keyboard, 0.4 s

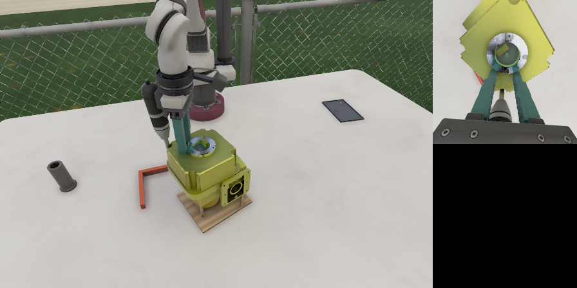R -84 353 415, -1 100 1, -17 1 -99, 28. Camera 561, -2 65 76, 100 4 0

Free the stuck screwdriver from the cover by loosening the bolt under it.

> x2
